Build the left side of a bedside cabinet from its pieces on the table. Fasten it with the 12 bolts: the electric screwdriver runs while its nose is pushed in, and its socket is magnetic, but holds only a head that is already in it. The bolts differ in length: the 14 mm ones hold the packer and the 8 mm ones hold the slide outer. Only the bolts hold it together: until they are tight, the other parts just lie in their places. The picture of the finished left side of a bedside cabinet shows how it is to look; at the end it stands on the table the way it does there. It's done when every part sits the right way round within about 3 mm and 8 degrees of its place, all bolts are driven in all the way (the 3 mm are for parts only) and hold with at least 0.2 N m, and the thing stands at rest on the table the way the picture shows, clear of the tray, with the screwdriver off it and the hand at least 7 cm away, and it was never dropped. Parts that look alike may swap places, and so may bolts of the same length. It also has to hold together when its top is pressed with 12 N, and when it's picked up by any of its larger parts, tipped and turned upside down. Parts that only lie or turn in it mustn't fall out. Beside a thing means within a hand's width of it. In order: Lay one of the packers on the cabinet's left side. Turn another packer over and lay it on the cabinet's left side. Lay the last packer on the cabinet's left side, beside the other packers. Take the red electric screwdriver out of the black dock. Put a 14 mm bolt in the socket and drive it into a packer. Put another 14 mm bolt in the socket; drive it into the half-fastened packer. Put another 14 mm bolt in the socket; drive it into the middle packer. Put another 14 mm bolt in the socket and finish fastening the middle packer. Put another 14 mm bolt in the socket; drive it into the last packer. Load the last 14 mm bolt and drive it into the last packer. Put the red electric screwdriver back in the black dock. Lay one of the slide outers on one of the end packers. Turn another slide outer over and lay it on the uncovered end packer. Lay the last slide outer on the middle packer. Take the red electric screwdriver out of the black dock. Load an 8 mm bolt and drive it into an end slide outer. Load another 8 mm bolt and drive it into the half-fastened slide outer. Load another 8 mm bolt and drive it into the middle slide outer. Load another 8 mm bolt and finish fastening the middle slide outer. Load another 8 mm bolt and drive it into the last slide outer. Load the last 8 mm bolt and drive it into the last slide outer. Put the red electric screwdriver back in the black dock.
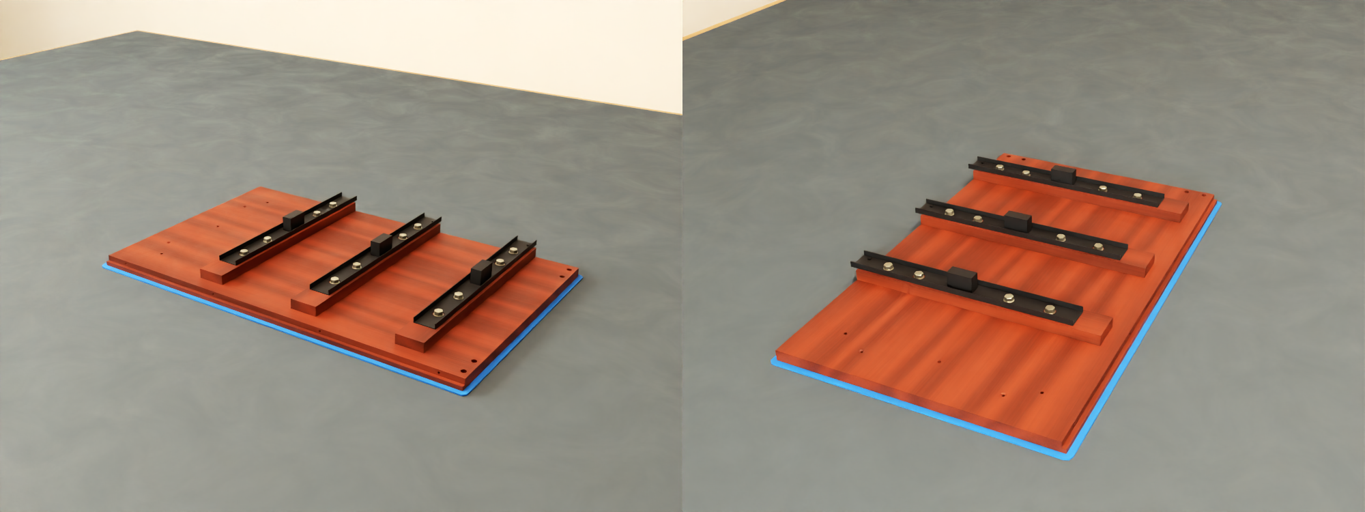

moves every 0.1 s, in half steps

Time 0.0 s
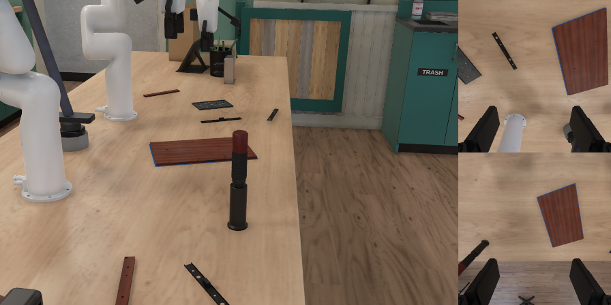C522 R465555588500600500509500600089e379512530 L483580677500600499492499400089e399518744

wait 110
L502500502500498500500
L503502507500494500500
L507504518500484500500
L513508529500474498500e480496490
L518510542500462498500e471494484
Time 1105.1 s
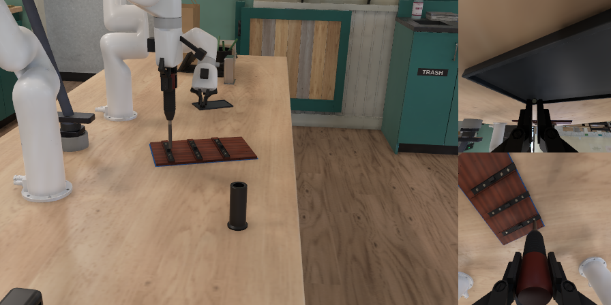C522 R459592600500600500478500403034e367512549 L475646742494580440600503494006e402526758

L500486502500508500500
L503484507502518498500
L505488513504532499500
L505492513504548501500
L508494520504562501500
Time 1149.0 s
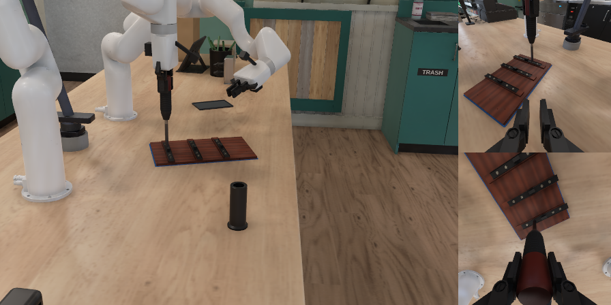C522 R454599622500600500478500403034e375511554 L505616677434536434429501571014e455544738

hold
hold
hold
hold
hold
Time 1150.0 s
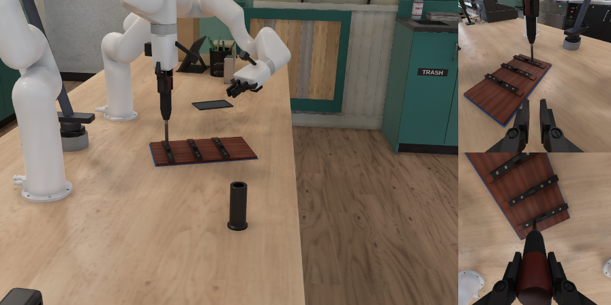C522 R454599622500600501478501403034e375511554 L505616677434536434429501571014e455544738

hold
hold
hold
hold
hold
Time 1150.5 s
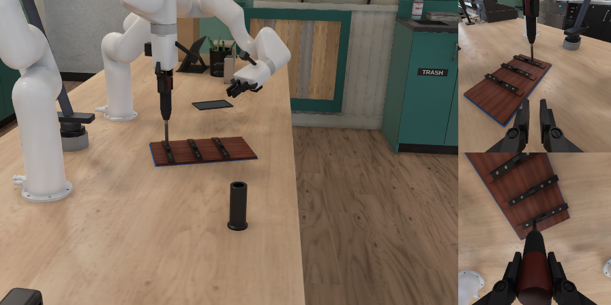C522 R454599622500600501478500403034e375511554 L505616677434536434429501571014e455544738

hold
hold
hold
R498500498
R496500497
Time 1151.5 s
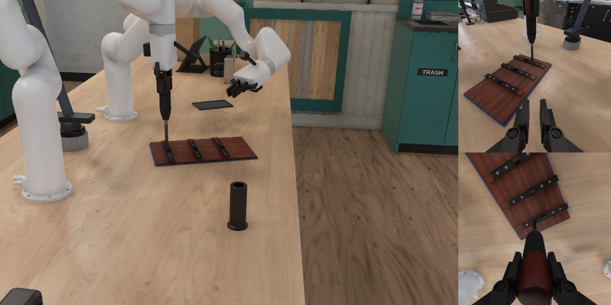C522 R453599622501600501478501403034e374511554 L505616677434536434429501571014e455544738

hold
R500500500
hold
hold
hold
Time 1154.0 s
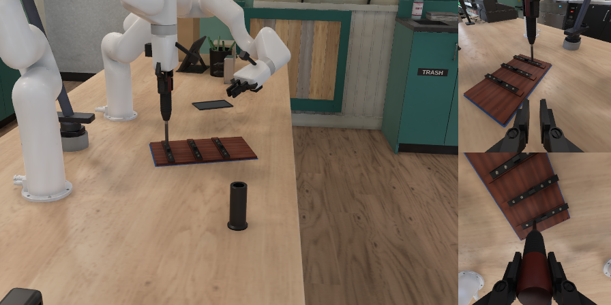C522 R454599622500600500478500403034e376511554 L505616677434536434429501571014e455544738

hold
hold
hold
R500508500
hold
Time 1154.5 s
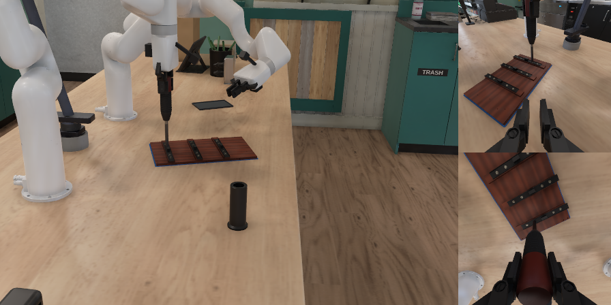C522 R454600622500600500478500403034e376511554 L505616677434536434429501571014e455544738

hold
R498508498
hold
hold
R500508500
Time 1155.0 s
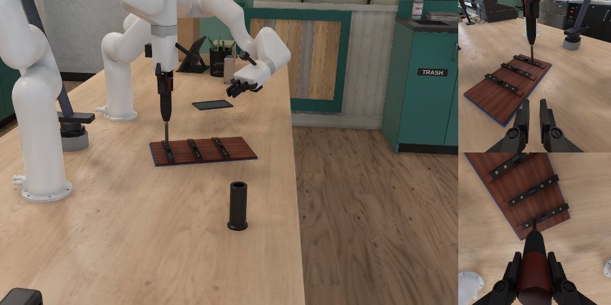C522 R454600622500600500478500403034e376511554 L505616677434536434429501571014e455544738

hold
hold
R498508498500500500500
hold
hold
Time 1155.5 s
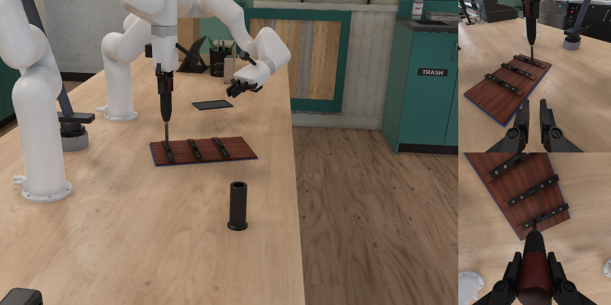C522 R454600622500600500478500403034e376511554 L505616677434536434429501571014e455544738

hold
hold
R500510500
hold
hold
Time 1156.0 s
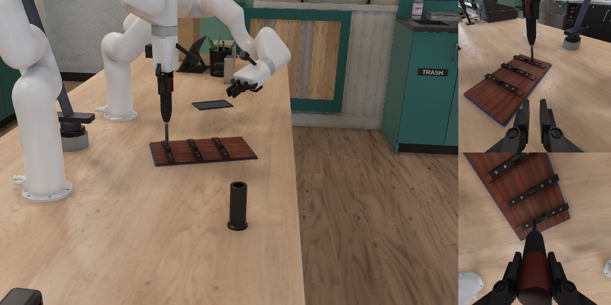C522 R454600622499600500478500403034e377511554 L505616677434536434429501571014e455544738

R498508498
hold
hold
hold
hold
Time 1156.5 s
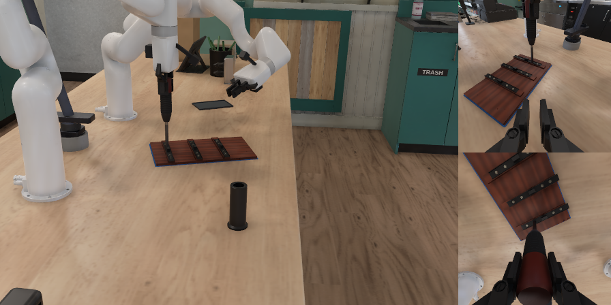C522 R454600622500600500478500403034e377511554 L505616677434536434429501571014e455544738

R498510498
hold
hold
hold
hold
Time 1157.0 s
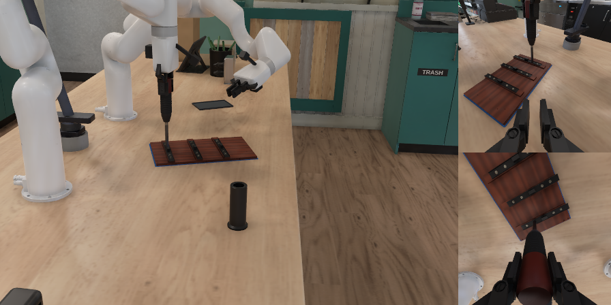C522 R454600622500600500478500403034e377511554 L505616677434536434429501571014e455544738

hold
hold
hold
hold
hold
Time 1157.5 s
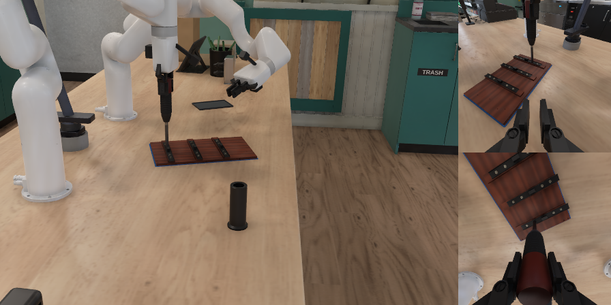C522 R454601622500600500478500403034e377511554 L505616677434536434429501571014e455544738

Re510498492
hold
hold
hold
R498478500
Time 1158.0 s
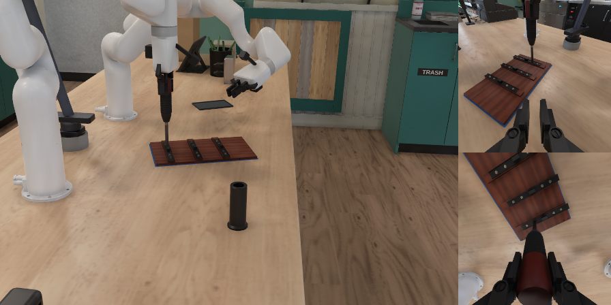C522 R454601622500600500478500403034e378511553 L505616677434536434429501571014e455544738

R498440500
R498436500
R504456503
R500490500
hold
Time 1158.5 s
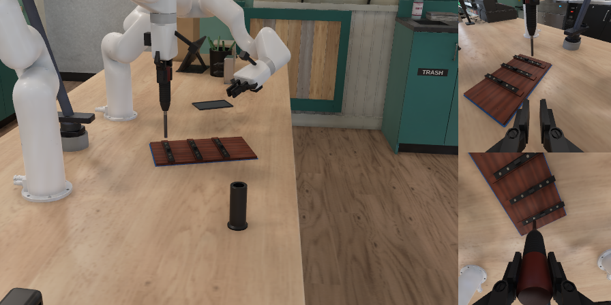C522 R453591622499600500478500403034e375511552 L505616677434536434429501571014e455544738

hold
hold
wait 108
R503496496
R507494487
R514490470
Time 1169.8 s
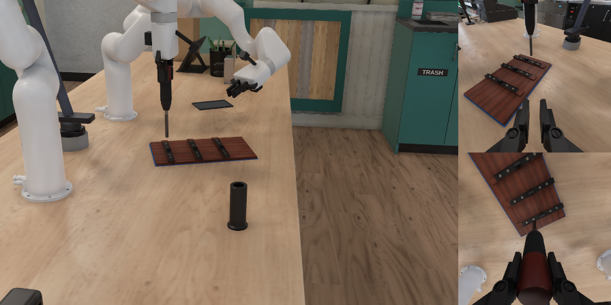C522 R454591620500600500478500402034e375511552 L505616677434536434429501571014e455544738

R522486449
R532480433
R541472418
R546470411
R549470406
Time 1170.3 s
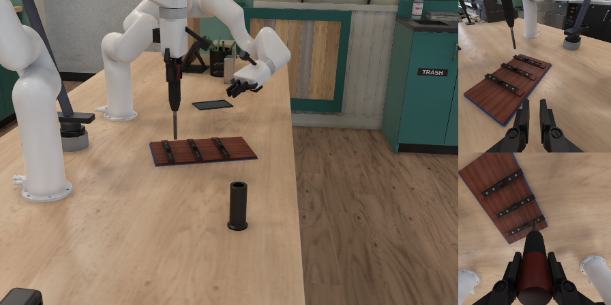C522 R464585601500600500478500403034e371512551 L505616677434536434429501571014e455544738

R548472406
R545472407
R545472407
R545472409
R547470409
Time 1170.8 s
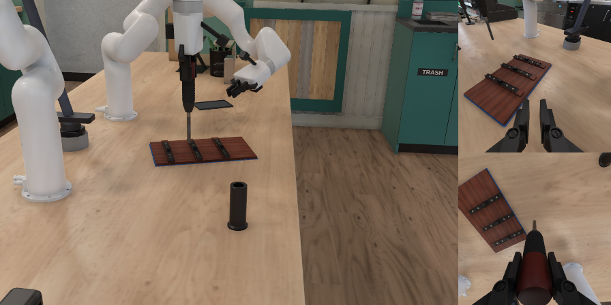C522 R476578577500600500478500403034e372511550 L505616677434536434429501571014e455544738

R546472411
R547474409
R546472405
R544470405
R543470409
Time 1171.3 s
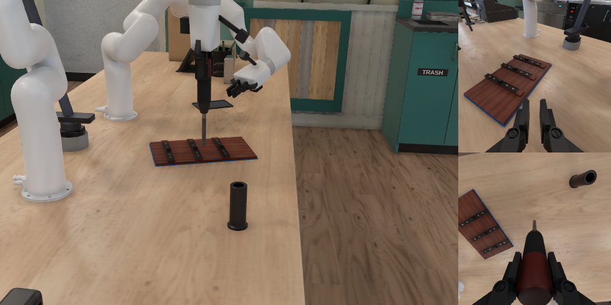C522 R487571553499600500478500403034e380510549 L505616677434536434429501571014e455544738

R543472409500504500500
R545474407500510500500
R545482409500520500500
R547488407500532500500
R543496407500542500500
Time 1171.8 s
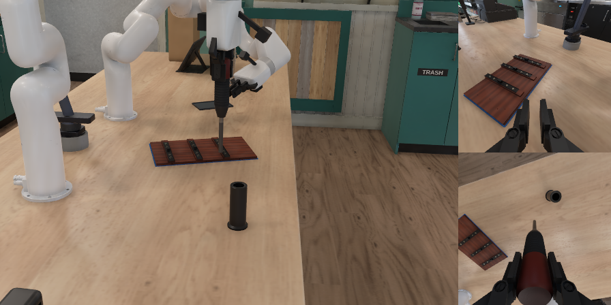C522 R499567529499600501461500408034e393511546 L505616677434536434429501571014e455544738

R546500405500548500500
R542506415498546500500
R537516426498542500500
R527526444500532500500
R517540465500520500500
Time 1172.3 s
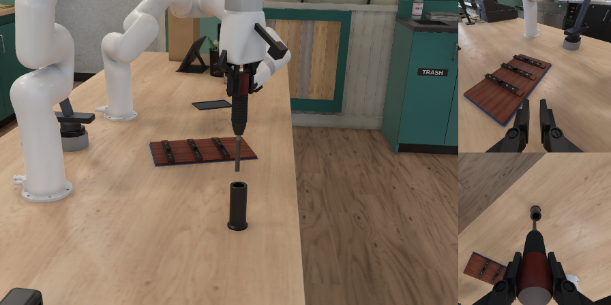C522 R508571510499600501431500428034e406514541 L505616677434536434429501571014e455544738

R507552483500508500500
R503558495
R498564498
R500566502
R500564502
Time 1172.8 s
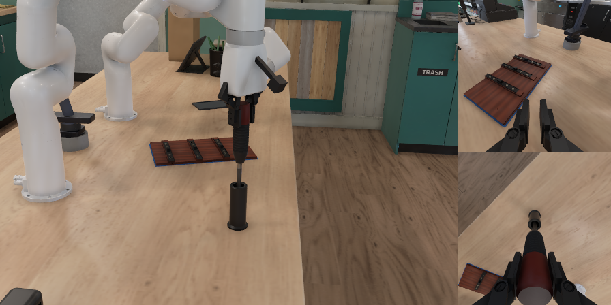C522 R509588508499600501430500429034e408514541 L505616677434536434429501571014e455544738

R500560502
R500550502
R500534500
R500520500
hold
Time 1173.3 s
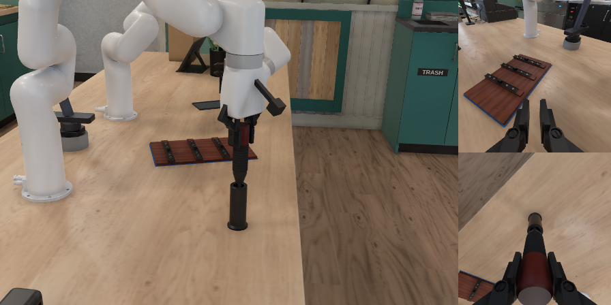C522 R509598509499600501430500429034e410515541 L505616677434536434429501571014e455544738

hold
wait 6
R500500500
R500502500
R498506500
R498508500
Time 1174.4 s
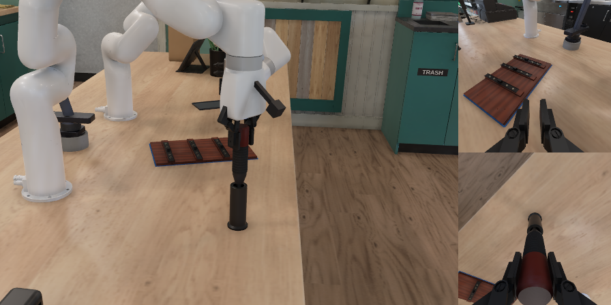C522 R509599509499600501430500429034e410515540 L505616677434536434429501571014e455544738

R500508500
R500508500
R498510502
R498510502
R500506500
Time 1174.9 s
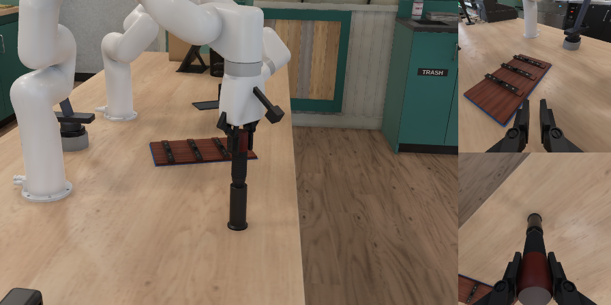C522 R508602509499600501430500429034e410515540 L505616677434536434429501571014e455544738

R500504500500500500500
R500504502
R500502502
hold
hold
hold
R500498500
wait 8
R500500502500500500526
